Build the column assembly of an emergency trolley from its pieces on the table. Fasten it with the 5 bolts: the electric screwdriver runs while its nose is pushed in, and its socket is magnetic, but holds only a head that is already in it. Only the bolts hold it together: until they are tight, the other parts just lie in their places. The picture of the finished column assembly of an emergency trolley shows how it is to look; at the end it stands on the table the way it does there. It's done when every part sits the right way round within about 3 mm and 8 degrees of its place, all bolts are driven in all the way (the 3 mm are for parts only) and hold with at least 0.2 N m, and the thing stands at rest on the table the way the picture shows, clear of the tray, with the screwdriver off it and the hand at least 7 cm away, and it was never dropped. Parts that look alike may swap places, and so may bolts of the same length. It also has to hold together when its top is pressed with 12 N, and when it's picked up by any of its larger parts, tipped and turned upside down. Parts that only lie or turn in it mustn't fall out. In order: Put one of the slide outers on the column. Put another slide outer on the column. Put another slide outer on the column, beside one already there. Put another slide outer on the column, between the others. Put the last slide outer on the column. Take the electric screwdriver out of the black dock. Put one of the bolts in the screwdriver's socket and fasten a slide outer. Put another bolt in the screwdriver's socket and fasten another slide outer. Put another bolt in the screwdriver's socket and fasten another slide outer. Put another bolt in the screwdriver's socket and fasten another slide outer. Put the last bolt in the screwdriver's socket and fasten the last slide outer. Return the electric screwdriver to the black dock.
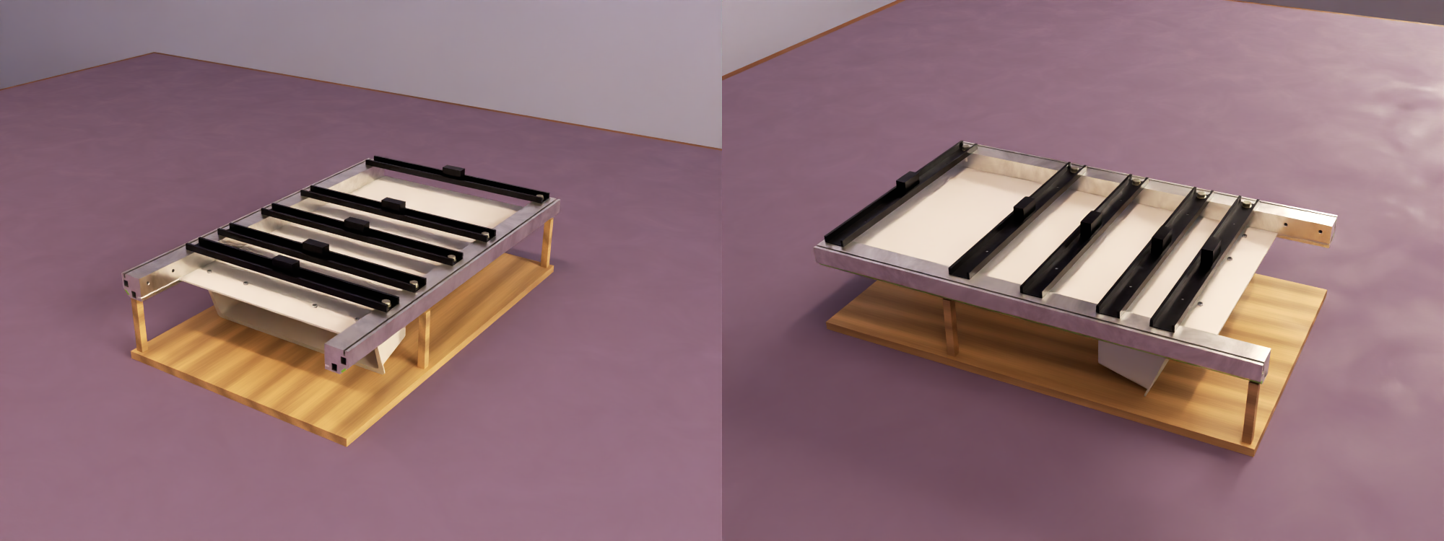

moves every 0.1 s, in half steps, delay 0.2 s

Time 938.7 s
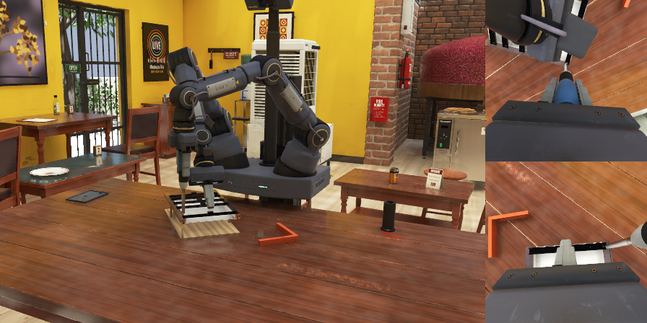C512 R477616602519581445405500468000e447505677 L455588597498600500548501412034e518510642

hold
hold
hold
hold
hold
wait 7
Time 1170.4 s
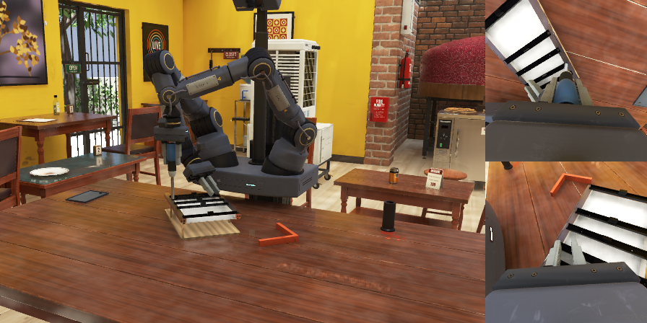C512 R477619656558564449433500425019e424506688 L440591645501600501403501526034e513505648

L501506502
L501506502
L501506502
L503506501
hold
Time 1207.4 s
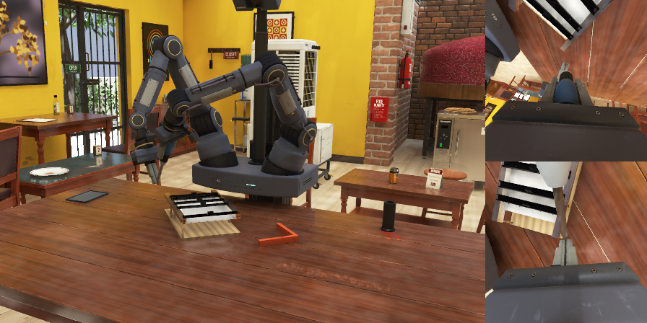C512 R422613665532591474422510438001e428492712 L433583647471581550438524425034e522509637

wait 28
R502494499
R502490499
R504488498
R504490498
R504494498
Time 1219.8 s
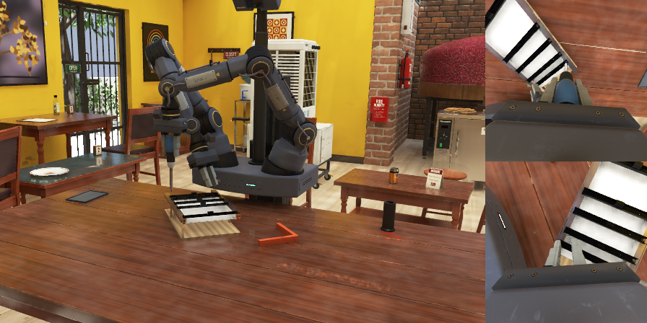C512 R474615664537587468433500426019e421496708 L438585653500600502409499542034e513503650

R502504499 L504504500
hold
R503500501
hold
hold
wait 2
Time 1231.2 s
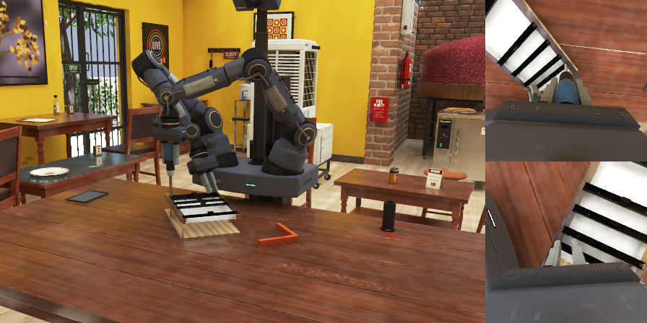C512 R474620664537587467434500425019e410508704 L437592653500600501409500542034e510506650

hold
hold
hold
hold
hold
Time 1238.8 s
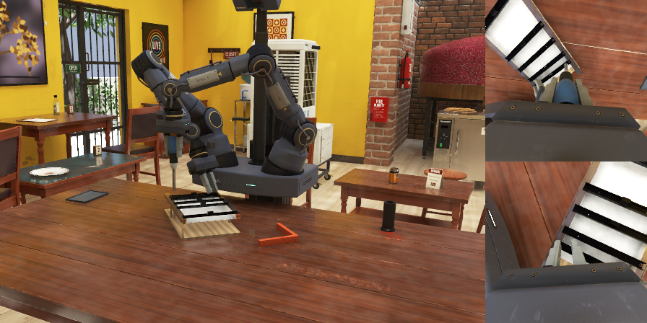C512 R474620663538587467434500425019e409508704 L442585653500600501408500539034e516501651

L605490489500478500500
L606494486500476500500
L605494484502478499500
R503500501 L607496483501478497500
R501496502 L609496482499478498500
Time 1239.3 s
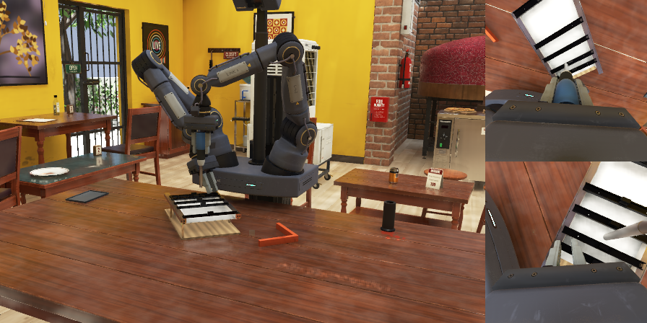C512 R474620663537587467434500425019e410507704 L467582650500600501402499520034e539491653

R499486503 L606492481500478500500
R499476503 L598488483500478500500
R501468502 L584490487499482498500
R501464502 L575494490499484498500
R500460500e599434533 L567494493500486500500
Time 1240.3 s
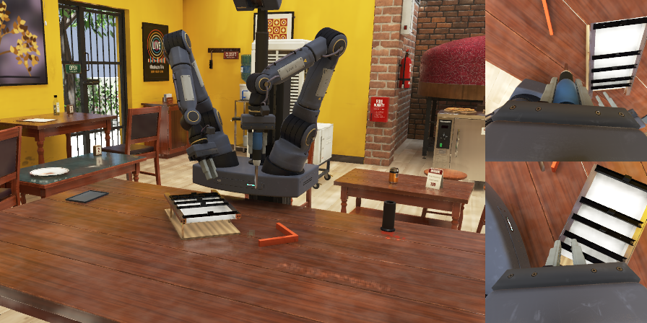C512 R474606664537587467434500425019e437487717 L514579643499600501401499486034e577486674

R502422504 L602496481500478500500
R499434503 L604494487500478500500
R498450501 L604494487499478498500
R501466502 L607496488499478498500
R503484501 L606498486499478498500
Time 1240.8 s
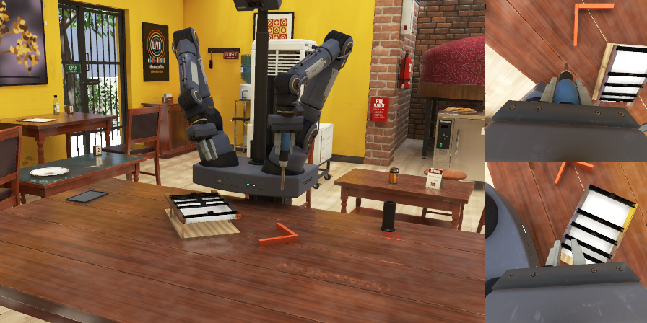C512 R473588663537587467434500425019e441484739 L538579639498600501405499468034e586487691

R503494501 L605496480499478498500
L606496477502476499500
L602494483502476499500
L601492486499478498500
L603492485499478498500
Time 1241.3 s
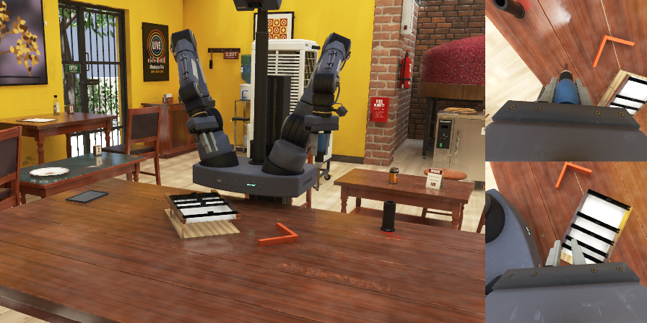C512 R474583664537587467434500425019e439485744 L567579634498600501415499448034e586488702

L607492483499476498500
L609490482499476498500
L608490481499478498500
L603492480499478498500
R498500501 L594496483499480498500
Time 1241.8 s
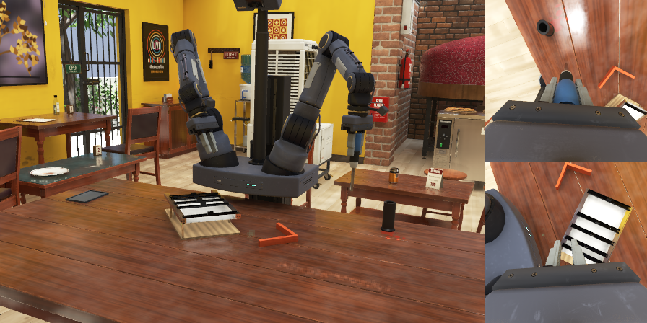C512 R474583664537587467434500425019e439485744 L595577630498600501428499431034e583487699

L584504487499482498500
L566508489499486498500
L543510493499490498500
L524510495500494500500
L511510499
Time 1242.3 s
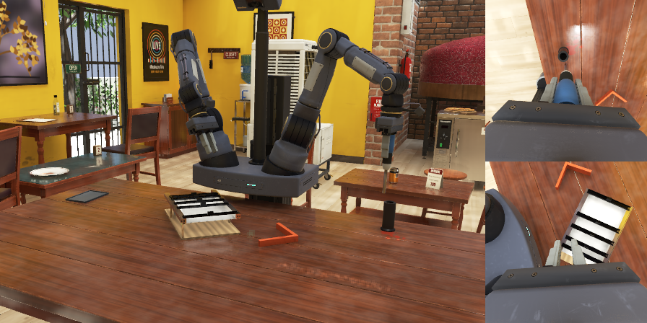C512 R474583663537587467434500425019e439485743 L619578626498600500441499419034e580485683

L503506501
hold
hold
hold
hold
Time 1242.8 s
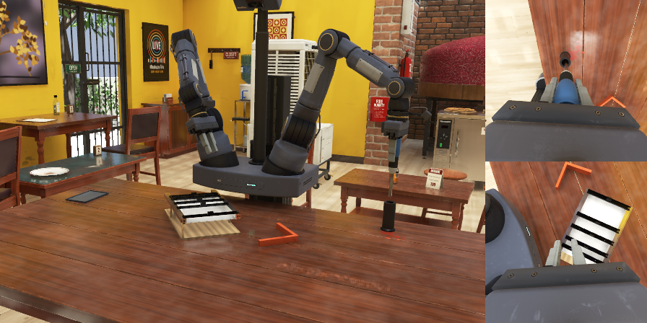C512 R474583663537587467434500425019e439485743 L623580625498600500443499418034e579486678

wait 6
L499500503
L502506504
L503516505502500499500
L502528504
L501542502
L501552502
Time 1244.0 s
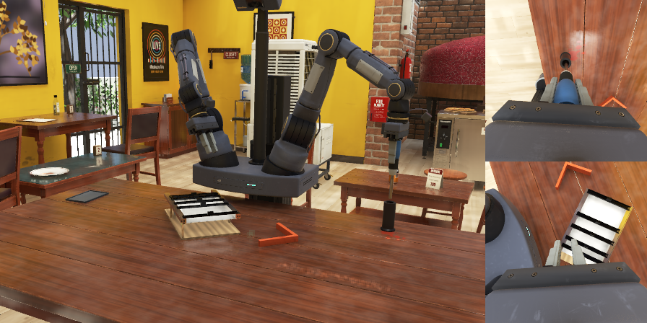C512 R474583663537587467434500425019e439485743 L623582625498600500443499418034e579486676

L502554504
L502554504e507514464
L499552503499500498500e519514474
L499546503e521514484
L499532503
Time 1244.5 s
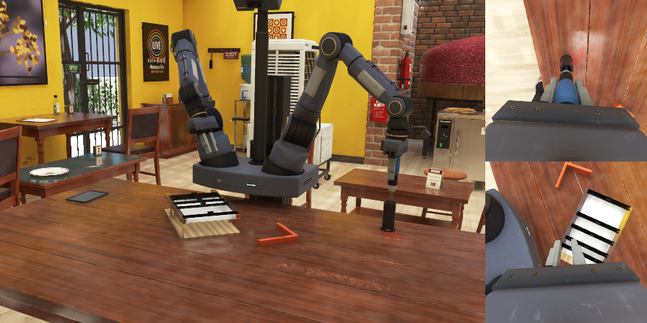C512 R474583663537587467434500425019e439484743 L624599625498600501443500418034e581490664

L499522503e514510491
L499512503
L499512503
L498514501
hold
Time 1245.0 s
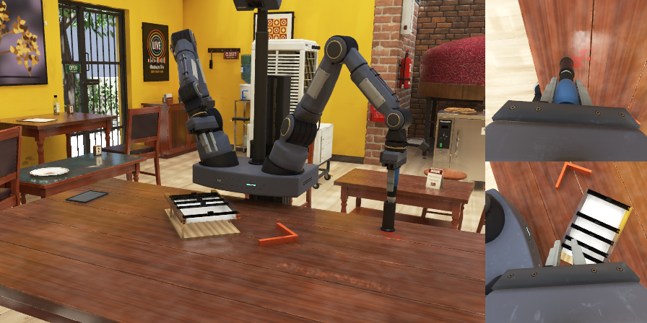C512 R473583664537587467434500425019e439484743 L624605625499600500443500418034e584491662

hold
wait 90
L498512501
L498508501
L498504501
L499498503
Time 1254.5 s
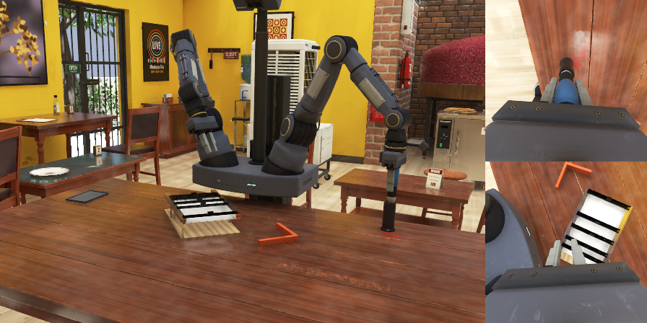C512 R473583664537587467434500425019e439485743 L624605625500600500443500418034e583492662

L497494504
L495492504
L497490504
hold
hold
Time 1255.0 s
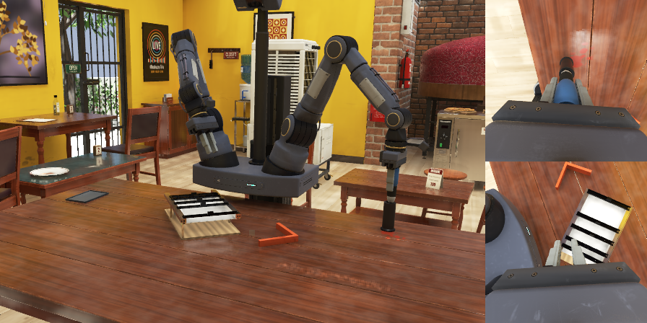C512 R474583663537587467434500425019e439485744 L624604625499600501443500418034e583491663

L499496503
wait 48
L498498501
hold
L498500501
L498502501
L498502501
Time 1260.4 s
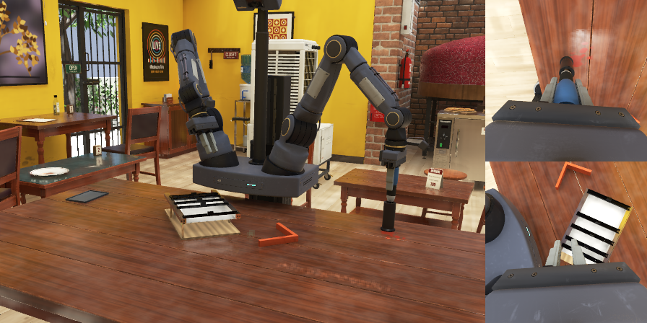C512 R474583663537587467434500425019e439485743 L624604625499600501443500418034e583491663

L499504503
L497504504
L497504504
L498504501
L498506501
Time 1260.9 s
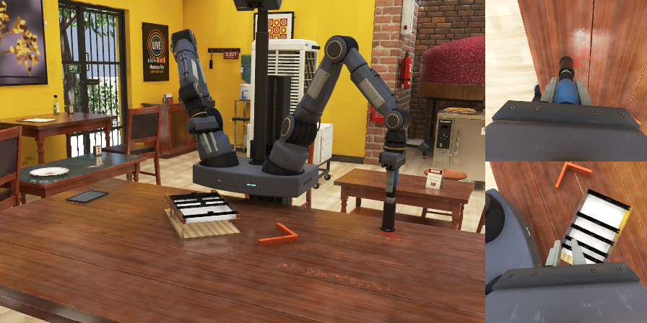C512 R474583663537587467434500425019e439485743 L623606625499600501443500418034e583492662

L498506501
L499504503
L499504503
L501504502
L498498501
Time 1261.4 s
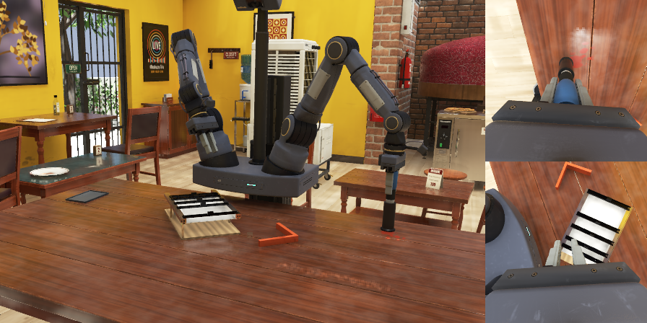C512 R474583663537587467434500425019e439485743 L623607625499600500443500418034e584492661

hold
hold
hold
hold
hold
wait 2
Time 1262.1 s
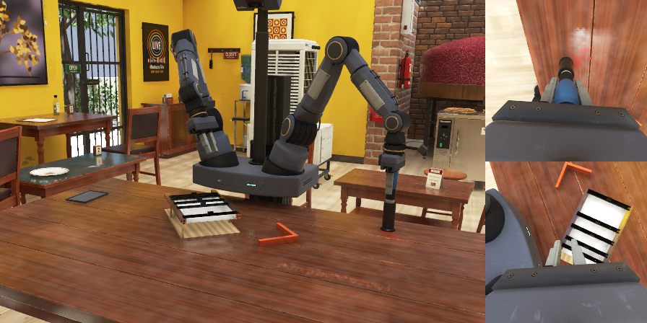C512 R474583663537587467434500425019e439485743 L623607625499600501443500418034e584492661

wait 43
L498498501500500500524
hold
hold
hold
hold
hold
L500496504
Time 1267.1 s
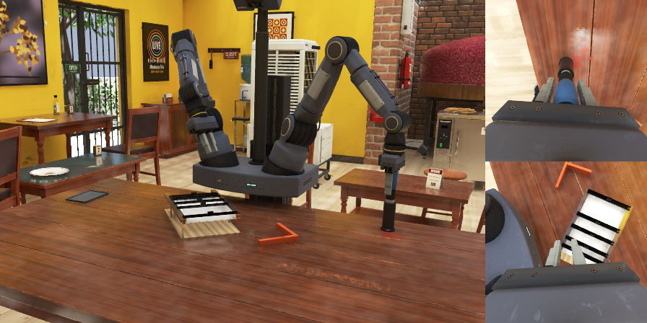C512 R474583663537587467434500425019e439485743 L623607625499600501443500418053e584492661

L500492504
L499482503
L500466500
L500452500
L498438501
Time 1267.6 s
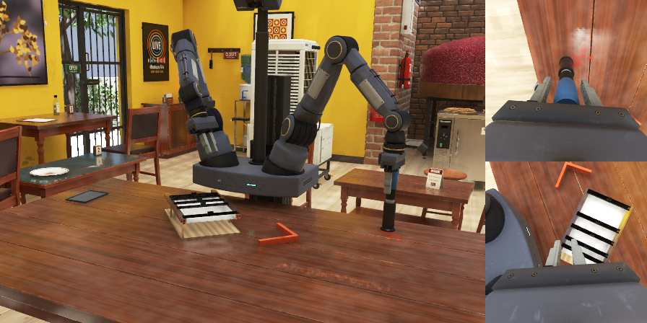C512 R474583663537587467434500425019e439485743 L623606625499600501443500418058e583491663

L499432503
L502430504
L501434506
L500446504
L497458504
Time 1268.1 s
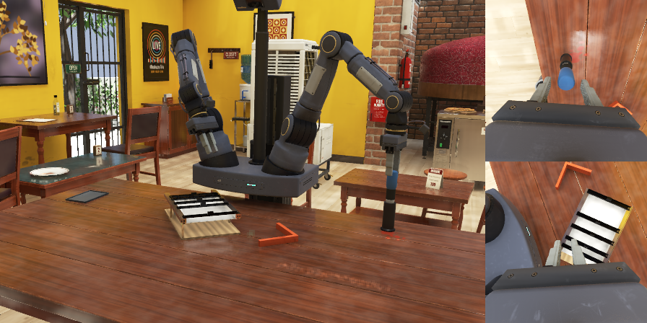C512 R474583663537587467434500425019e439485743 L623589625499600501443500418058e580487673

L498470501
L498482501
hold
hold
L499498503
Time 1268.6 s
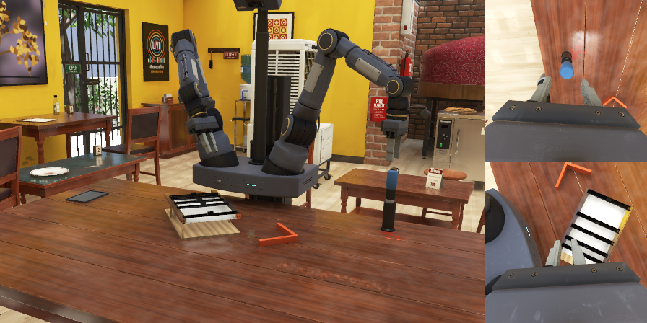C512 R474583663537587467434500425019e439485743 L623579626499600501443500418058e579486679

hold
hold
hold
hold
hold
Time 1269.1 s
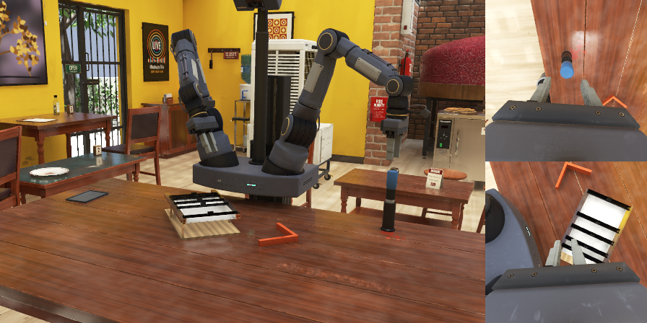C512 R474583663537587467434500425019e439485743 L623579626499600501443500418058e579486680

hold
hold
hold
hold
hold
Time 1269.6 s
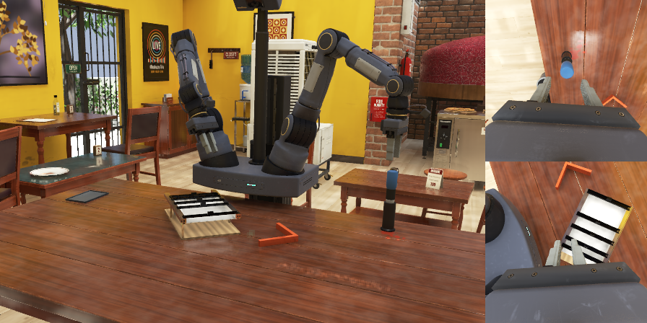C512 R474583663537587467434500425019e439485743 L623579626499600501443500418058e579486680

done
